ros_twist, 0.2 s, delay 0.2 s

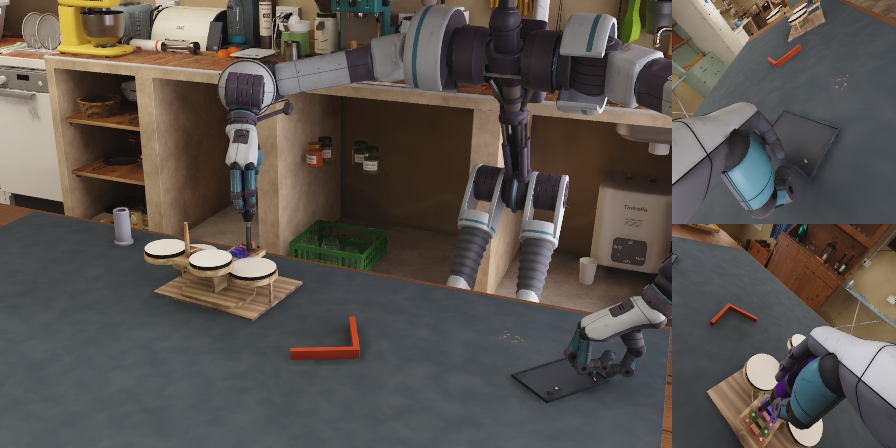R 630 -419 954, -1 1 -100, 94 34 -1, 25, tips 22 36 153, 33 80 154, 9 82 154. L 739 372 788, 0 0 -100, -40 92 0, 3, tips 24 -41 133, 27 -75 136, 9 -54 93. Base. Camera 2017 472 1547, -84 -41 -37, -44 90 0

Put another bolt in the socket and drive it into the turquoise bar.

right_twist: {linear: {x: -0.006, y: 0.000, z: -0.002}, angular: {x: 0.00, y: 0.00, z: 0.00}}
right_gripper: {position: 0.010}
right_thumb: {thumb_x: 0.000, thumb_y: 0.000, thumb_z: 0.000}
right_index: {index_x: 0.000, index_y: 0.000, index_z: 0.000}
right_middle: {middle_x: 0.000, middle_y: 0.000, middle_z: 0.000}
left_twist: {linear: {x: 0.000, y: 0.000, z: 0.000}, angular: {x: 0.00, y: 0.00, z: 0.00}}
left_gripper: {position: 0.003}
left_thumb: {thumb_x: 0.000, thumb_y: 0.000, thumb_z: 0.000}
left_index: {index_x: 0.000, index_y: 0.000, index_z: 0.000}
left_middle: {middle_x: 0.000, middle_y: 0.000, middle_z: 0.000}
cmd_vel: {linear: {x: 0.000, y: 0.000}, angular: {z: 0.00}}
